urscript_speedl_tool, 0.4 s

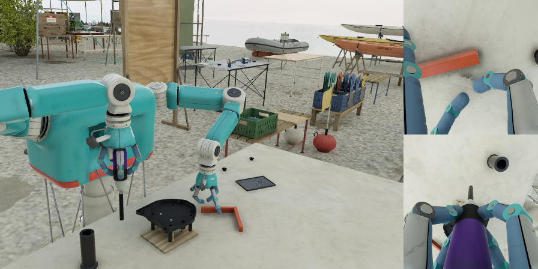R -192 383 811, 1 100 0, -26 0 96, 28, tips 0 -22 120, 20 0 119, 0 19 119, -21 0 120. L 44 654 1153, 0 100 0, -84 0 -55, 11, tips 0 12 111, 88 0 115, 0 -12 111, -95 0 110. Base. Camera 675, 1 32 95, 100 -5 0

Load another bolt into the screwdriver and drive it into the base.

speedl(in_tool([0.000, 0.000, 0.000, 0.00, 0.00, 0.00]), a=5) # right
rq_move(229) # right
set_thumb([0.000, 0.000, 0.000]) # right
set_index([0.000, 0.000, 0.000]) # right
set_middle([0.000, 0.000, 0.000]) # right
set_ring([0.000, 0.000, 0.002]) # right
speedl(in_tool([0.014, 0.001, 0.046, -0.01, -0.01, 0.04]), a=5) # left
rq_move(232) # left
set_thumb([0.000, 0.000, 0.000]) # left
set_index([0.000, 0.000, 0.000]) # left
set_middle([0.000, 0.000, 0.000]) # left
set_ring([0.000, 0.000, 0.000]) # left
set_base([0.000, 0.000, 0.000])
